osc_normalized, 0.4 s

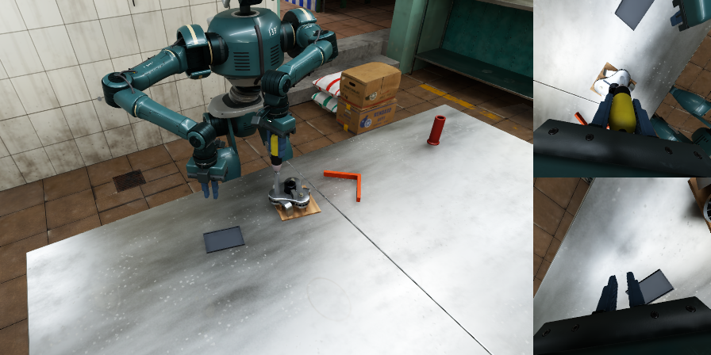R 459 -320 93, 0 0 -100, 58 81 0, 17. L 510 -118 222, 0 0 -100, -97 -24 0, 33. Base. Camera 1295 -501 806, -72 32 -62, 43 90 -3

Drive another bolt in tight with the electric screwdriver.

[0.000, 0.000, 0.000, 0.000, 0.000, 0.000, 0.68, 0.001, 0.000, 0.035, 0.000, 0.000, 0.000, 1.00, 0.000, 0.000, 0.000]
